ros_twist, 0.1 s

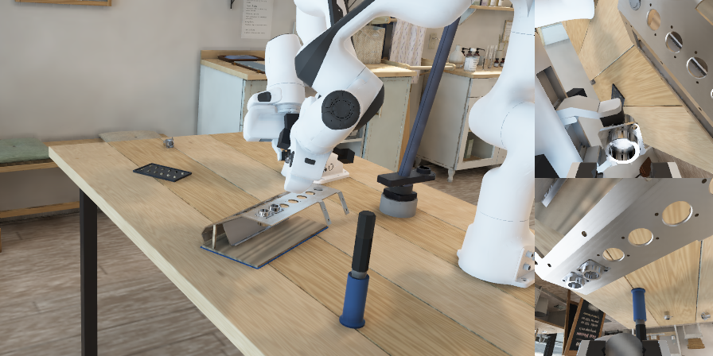R 428 47 216, 18 49 -85, -94 35 1, 22. L 445 93 236, -29 -80 -53, 42 39 -82, 34. Camera 1229 1119 595, -54 -78 -31, -83 55 8

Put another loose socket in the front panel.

right_twist: {linear: {x: 0.000, y: -0.001, z: 0.000}, angular: {x: 0.00, y: 0.00, z: 0.00}}
right_gripper: {position: 0.000}
left_twist: {linear: {x: -0.013, y: -0.043, z: -0.030}, angular: {x: 0.00, y: 0.00, z: 0.00}}
left_gripper: {position: 0.034}
